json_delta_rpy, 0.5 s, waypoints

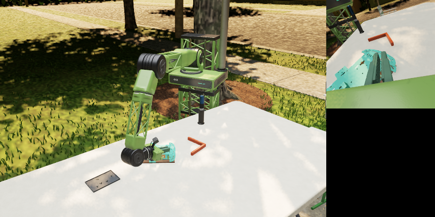R 769 200 838, -92 32 -24, 34 94 -1, 6. Base. Camera 1859 820 1641, -78 -47 -41, -50 86 -2

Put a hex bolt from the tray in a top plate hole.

{"arm": {"position": {"x": -0.6, "y": 0.7, "z": -6.3}, "rotation": {"roll": 0.2, "pitch": 0.2, "yaw": 0.0}, "grip": 0.00}}
